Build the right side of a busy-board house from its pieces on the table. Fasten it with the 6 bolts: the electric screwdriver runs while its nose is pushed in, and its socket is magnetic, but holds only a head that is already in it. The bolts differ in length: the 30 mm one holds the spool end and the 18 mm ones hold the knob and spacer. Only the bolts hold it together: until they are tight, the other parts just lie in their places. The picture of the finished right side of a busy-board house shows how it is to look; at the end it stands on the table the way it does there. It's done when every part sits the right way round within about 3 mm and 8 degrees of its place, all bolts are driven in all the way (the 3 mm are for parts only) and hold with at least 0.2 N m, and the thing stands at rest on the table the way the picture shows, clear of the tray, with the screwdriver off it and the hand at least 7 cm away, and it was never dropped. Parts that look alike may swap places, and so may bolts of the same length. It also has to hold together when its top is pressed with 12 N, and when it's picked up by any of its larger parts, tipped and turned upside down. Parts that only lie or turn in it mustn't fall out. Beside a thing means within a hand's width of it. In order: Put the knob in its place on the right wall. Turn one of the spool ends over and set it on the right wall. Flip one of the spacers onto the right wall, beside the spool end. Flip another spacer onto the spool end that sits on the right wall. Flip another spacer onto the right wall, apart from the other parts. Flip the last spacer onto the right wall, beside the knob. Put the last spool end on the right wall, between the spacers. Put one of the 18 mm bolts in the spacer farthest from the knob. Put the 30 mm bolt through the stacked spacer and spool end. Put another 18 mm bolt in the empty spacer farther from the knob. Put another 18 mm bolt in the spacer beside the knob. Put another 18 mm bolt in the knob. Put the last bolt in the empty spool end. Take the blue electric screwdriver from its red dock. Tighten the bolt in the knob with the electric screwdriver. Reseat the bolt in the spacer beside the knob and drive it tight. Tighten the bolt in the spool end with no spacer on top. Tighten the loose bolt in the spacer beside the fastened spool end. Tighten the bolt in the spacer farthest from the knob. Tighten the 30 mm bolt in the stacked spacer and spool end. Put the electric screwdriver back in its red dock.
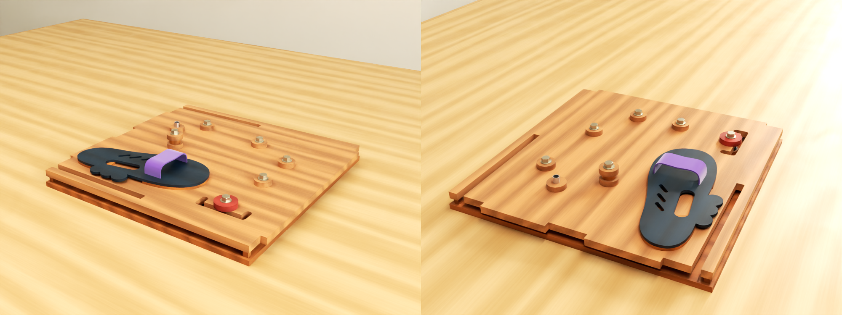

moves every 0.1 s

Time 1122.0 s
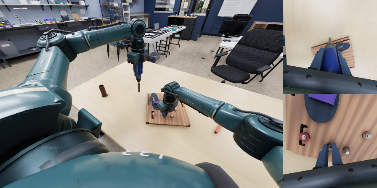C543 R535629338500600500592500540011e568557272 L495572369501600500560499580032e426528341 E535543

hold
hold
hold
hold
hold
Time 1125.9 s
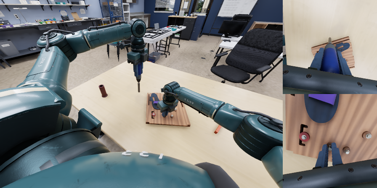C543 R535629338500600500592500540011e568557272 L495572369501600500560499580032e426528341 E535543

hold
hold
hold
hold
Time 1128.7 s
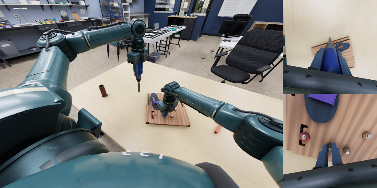C543 R535629338500600500592500540011e568557272 L495572369501600500560499580032e426528341 E535543

hold
R499499499
hold
R500498499
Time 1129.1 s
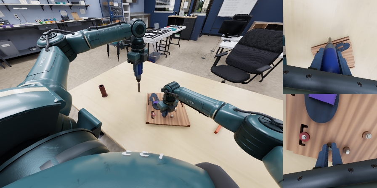C543 R535629338500600500592500540011e568557272 L495572369501600500560499580032e425528341 E535543

hold
R500498500
hold
hold
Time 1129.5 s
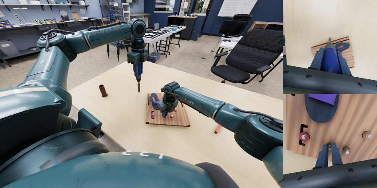C543 R535629337500600500592500540011e568557272 L495572369501600500560499580032e426528341 E535543

hold
R500498500
hold
hold
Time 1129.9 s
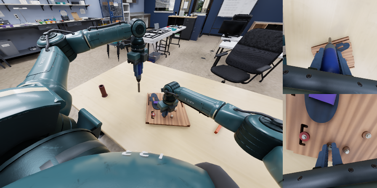C543 R535628337500600500592500540011e568557272 L495572369501600500560499580032e426528341 E535543

R500498500
hold
hold
hold
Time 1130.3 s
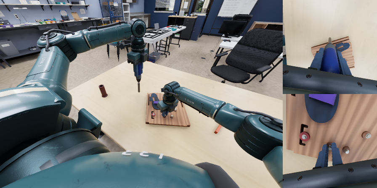C543 R535628337500600500592500540011e568557272 L495572369501600500560499580032e426528341 E535543

hold
hold
hold
hold
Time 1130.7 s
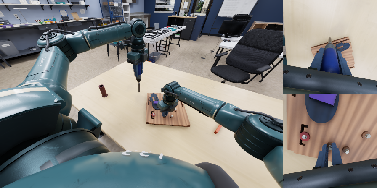C543 R535628338500600500592500540011e568557272 L495572369501600500560499580032e426528341 E535543

hold
hold
hold
hold
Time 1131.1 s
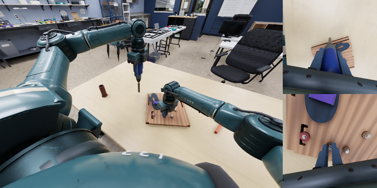C543 R535628337500600499592500540011e568557272 L495572369501600500560499580032e426528341 E535543

hold
hold
hold
hold
hold
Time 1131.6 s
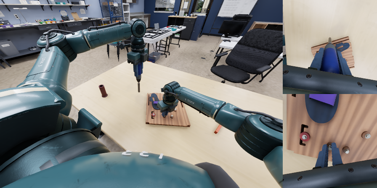C543 R535628338500600500592500540011e568556272 L495572369501600500560499580032e426528341 E535543

hold
hold
hold
hold
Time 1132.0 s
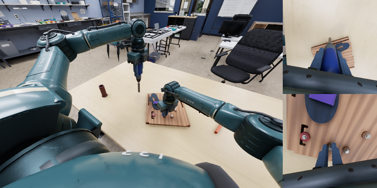C543 R535628337500600499592500540011e568556272 L495572369501600500560499580032e426528341 E535543

hold
hold
hold
hold
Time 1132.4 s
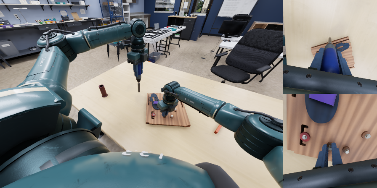C543 R535628338500600500592500540011e568556272 L495572369501600500560499580032e426528341 E535543

hold
hold
hold
hold
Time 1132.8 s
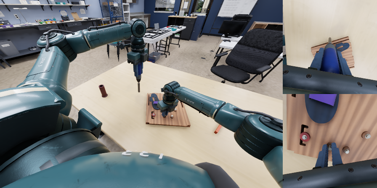C543 R535628337500600500592500540011e568556272 L495572369501600500560499580032e426528341 E535543

hold
hold
hold
hold
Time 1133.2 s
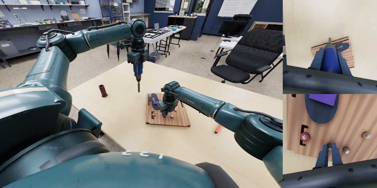C543 R535628337500600500592500540011e568556272 L495572369501600500560499580032e426528341 E535543

hold
hold
hold
hold
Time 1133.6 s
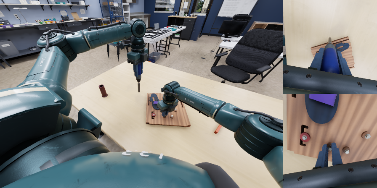C543 R535628338500600500592500540011e568556272 L495572369501600500560499580032e426528341 E535543

hold
hold
hold
hold
hold
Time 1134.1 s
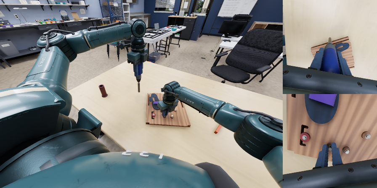C543 R535628337500600499592500540011e568556272 L495572369501600500560499580032e426528341 E535543

hold
hold
hold
hold
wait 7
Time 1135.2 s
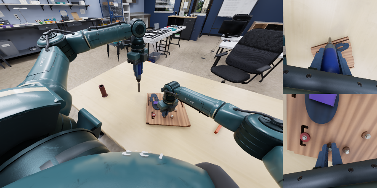C543 R535628337500600499592500540011e568556272 L495572369501600500560499580032e426528341 E535543

hold
hold
hold
hold
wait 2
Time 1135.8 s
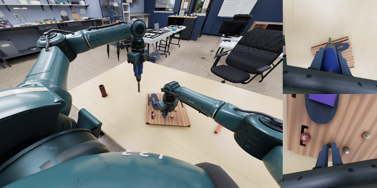C543 R535628337500600499592500540011e568556272 L495572369501600500560499580032e426528341 E535543

hold
hold
hold
hold
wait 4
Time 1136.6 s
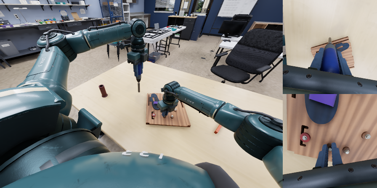C543 R535628337500600499592500540011e568556272 L495572369501600500560499580032e426528341 E535543

hold
hold
hold
hold
hold
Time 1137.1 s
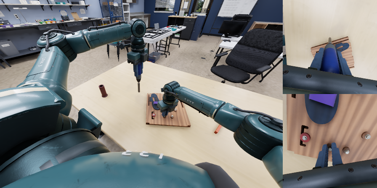C543 R535628337500600500592500540011e568556272 L495572369501600500560499580032e426528341 E535543

hold
hold
hold
hold
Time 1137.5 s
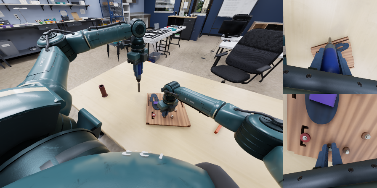C543 R535628337500600500592500540011e568556272 L495572369501600500560499580032e426528341 E535543

hold
hold
hold
hold
